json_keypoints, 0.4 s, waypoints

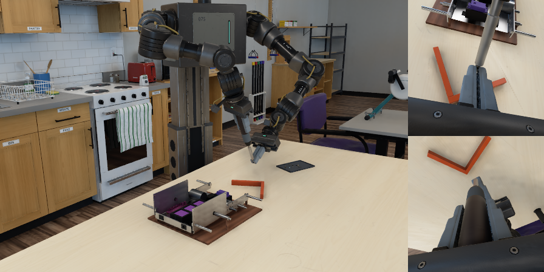R 502 -102 259, -15 40 -90, -99 -12 11, 30. L 474 -27 111, 27 -75 -60, -94 -34 0, 2. Base. Camera 1646 -928 602, -84 48 -26, 50 87 -2
{"right": {"points": [520.2, -150.1, 367.4, 526.9, -98.6, 256.4, 477.4, -104.7, 261.9]}, "left": {"points": [442.1, 62.8, 183.6, 464.3, -30.9, 111.2, 484.7, -23.5, 111.2]}, "base": [0.0, 0.0, 0.000]}

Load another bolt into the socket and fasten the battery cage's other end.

{"right": {"points": [519.7, -150.2, 368.2, 511.6, -100.3, 258.9, 491.8, -102.8, 261.1]}, "left": {"points": [441.7, 61.2, 187.8, 464.8, -32.2, 115.3, 483.6, -25.4, 115.3]}}
